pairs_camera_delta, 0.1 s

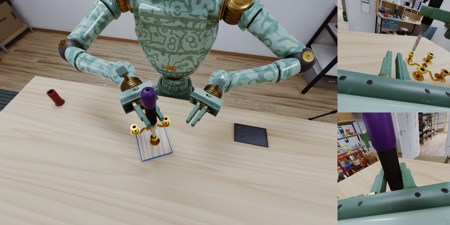R -41 20 451, 53 70 -48, -85 43 -31, 29. L 77 29 557, -60 71 -37, -80 -50 34, 10. Base. Camera 690, 0 -57 -82

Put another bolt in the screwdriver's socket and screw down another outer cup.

R: position x=+0 y=+4 z=+6 rotation rx=+0.0 ry=+0.1 rz=-0.1 grip=-28 | L: position x=+0 y=+0 z=+0 rotation rx=+0.0 ry=+0.0 rz=+0.0 | base forward=+0 left=+0 turn_left=+0.0
